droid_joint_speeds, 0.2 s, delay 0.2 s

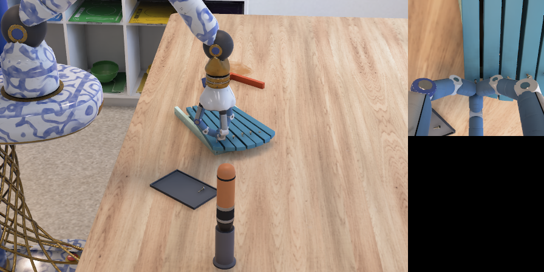R joints 0 45 -4 99 5 37 0, 543 -25 53, 0 0 -100, 99 -11 0, 0, tips 0 -8 132, 7 4 132, -7 4 132. Torso joints 529. Base. Camera 632 -1567 903, -7 87 -48, 100 8 0

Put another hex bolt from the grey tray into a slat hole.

[0.00, 0.02, 0.00, 0.00, 0.00, -0.02, 0.00, 1.00, 0.000, 0.000, 0.000, 0.000, 0.000, 0.000, 0.000, 0.000, 0.000, 0.000, 0.000, 0.000, 0.00]
